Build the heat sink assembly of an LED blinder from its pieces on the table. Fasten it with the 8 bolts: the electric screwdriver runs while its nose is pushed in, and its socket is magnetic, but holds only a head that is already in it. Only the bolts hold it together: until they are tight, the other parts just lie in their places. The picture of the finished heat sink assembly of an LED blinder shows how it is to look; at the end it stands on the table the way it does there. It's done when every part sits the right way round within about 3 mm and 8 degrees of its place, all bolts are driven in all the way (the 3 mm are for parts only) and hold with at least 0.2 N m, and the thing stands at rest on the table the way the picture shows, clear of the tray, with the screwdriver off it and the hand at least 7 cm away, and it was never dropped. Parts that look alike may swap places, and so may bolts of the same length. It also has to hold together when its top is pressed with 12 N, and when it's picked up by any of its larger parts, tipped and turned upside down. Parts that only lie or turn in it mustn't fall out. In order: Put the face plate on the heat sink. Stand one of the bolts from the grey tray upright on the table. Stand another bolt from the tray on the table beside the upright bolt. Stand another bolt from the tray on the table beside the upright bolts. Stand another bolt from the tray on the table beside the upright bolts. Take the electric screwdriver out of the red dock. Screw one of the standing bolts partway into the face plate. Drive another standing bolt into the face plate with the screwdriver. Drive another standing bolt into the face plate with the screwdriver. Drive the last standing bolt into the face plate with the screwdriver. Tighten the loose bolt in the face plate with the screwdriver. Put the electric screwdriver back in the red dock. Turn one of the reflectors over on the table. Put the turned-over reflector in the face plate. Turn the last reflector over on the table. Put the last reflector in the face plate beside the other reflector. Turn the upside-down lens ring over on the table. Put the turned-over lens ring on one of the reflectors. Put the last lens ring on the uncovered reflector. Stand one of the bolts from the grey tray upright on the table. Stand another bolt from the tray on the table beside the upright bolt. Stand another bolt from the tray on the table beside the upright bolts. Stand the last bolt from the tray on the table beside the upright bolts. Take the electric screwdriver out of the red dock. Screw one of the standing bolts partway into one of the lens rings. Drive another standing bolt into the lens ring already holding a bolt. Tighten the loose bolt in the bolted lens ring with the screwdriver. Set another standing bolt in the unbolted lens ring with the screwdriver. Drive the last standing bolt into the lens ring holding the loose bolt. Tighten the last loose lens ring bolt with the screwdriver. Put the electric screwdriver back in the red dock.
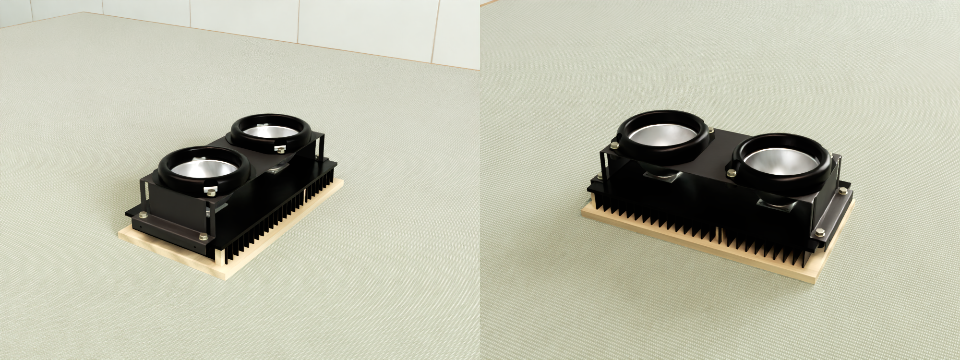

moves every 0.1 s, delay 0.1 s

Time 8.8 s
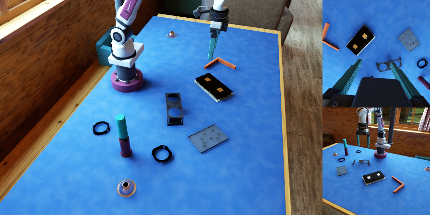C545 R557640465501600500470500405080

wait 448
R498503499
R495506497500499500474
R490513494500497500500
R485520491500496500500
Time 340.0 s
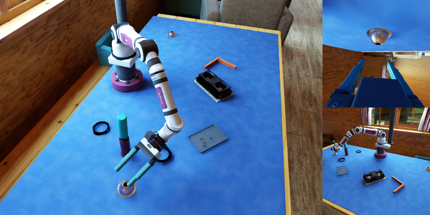C545 R472692347431538439566501425063

R500526500
R500520500
R500514501
R501508501
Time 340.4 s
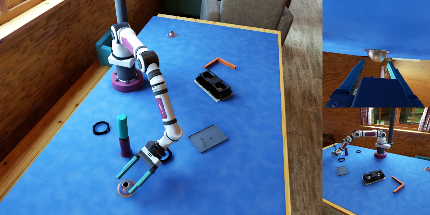C545 R472702347431538438567500426063

hold
hold
hold
hold
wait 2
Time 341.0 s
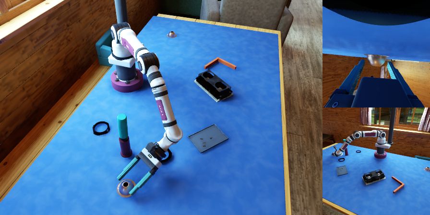C545 R472703347432539438567500426063

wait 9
R500501500
R500502500
R500504500
R500505500
R500505500
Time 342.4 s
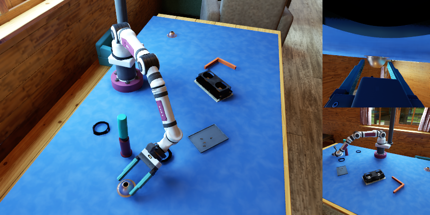C545 R472704347432539438567500426063

R500505500
R500504500
R500504500
hold
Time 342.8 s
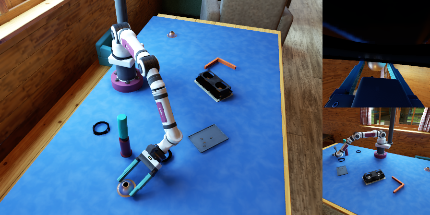C545 R472706347432539438567500426063

hold
R500500500
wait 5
R500500500500500501497
hold
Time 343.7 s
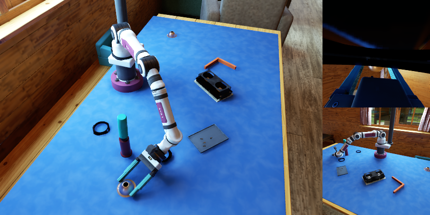C545 R472706347431538438567501426063

hold
R500500500500500500497
hold
R500500500500500500497
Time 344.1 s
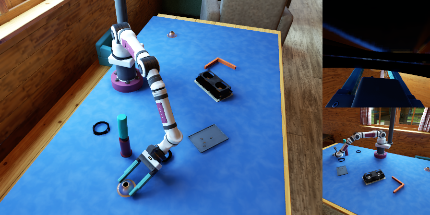C545 R472706347431538438567501426057

hold
R500500500500500499497
hold
hold
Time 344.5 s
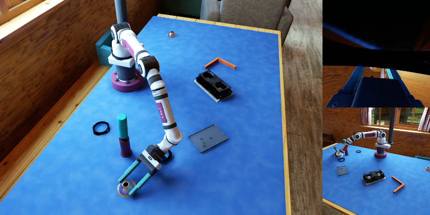C545 R472706347432538438567500426054

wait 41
R500498500
R499494500
R499487500
R500479500
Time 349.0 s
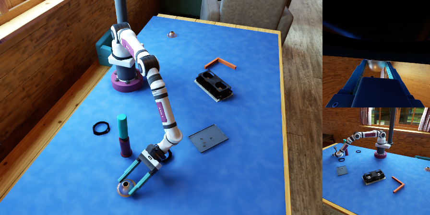C545 R472704347432538438567500426054

R500474500
R500471500
R501470500
R501468500
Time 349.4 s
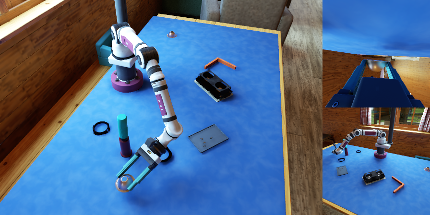C545 R472693347432539438568500426054

R501465501499501499500
R501458503497503497500
R501454505494506494500
R501453509490510490500
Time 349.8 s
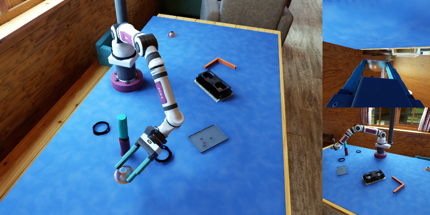C545 R472677348432539438566496425054

R501454513487512486500
R501456516484515484500
R501459517482517482500
R502464517481518482500
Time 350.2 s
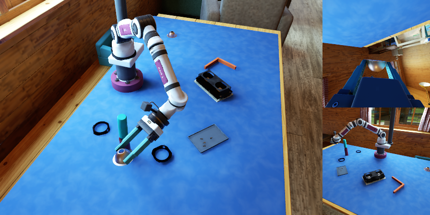C545 R473659354429542443548468418054

R503468518480519482500
R503472518480519483500
R503476518480519484500
R503480518479519484500
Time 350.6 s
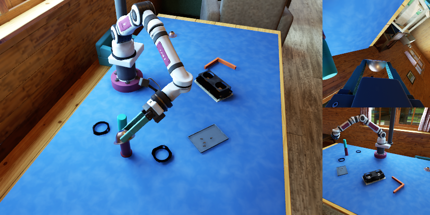C545 R474646361427545449515437424054

R503484518479520484500
R503487518479520485500
R504491517479520486500
R504494517479520486500
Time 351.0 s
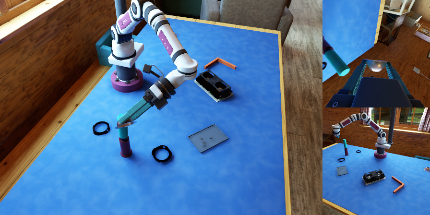C545 R476639369424547455480417447054

R503497518479520487500
R502498518479520487500
R503499518479520488500
R503501517479520489500
